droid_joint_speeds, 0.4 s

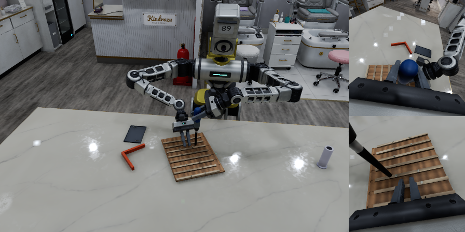R joints 90 57 -113 131 -152 52 -105, 444 -144 46, 65 28 -70, 40 -92 0, 14. L joints 97 25 -89 98 -71 35 -14, 457 -113 235, 13 -84 -52, -99 -16 0, 34. Torso joints 300. Base. Camera 1492 -57 940, -82 -12 -57, -15 99 0

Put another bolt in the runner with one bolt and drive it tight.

[-0.12, -0.02, -0.01, -0.06, -0.17, -0.05, 0.07, 0.94, -0.04, -0.04, -0.09, 0.12, -0.14, -0.14, 0.11, 1.00, 0.000, 0.000, 0.000, 0.000]
